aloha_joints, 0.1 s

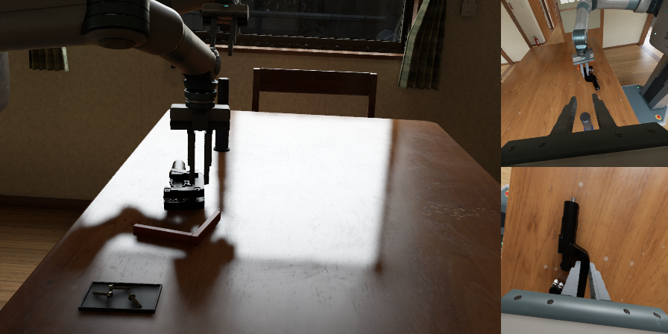R joints 100 12 -113 94 99 -68 -20, 594 0 41, 0 0 -100, 99 14 0, 20. L joints 85 66 -68 80 -43 89 -69, 602 369 285, 0 -80 -59, -100 0 0, 38. Torso joints 602. Base. Camera 748 -1251 490, -3 95 -31, 100 5 4
[1.484, 1.146, -1.195, 1.396, -0.755, 1.553, -1.212, 0.30, 1.750, 0.218, -1.978, 1.639, 1.729, -1.195, -0.356, 0.16, 0.602, 0.000, 0.000, 0.000]

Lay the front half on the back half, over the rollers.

[1.483, 1.146, -1.195, 1.395, -0.755, 1.553, -1.212, 0.30, 1.749, 0.216, -1.977, 1.632, 1.729, -1.197, -0.360, 0.00, 0.602, 0.000, 0.000, 0.000]
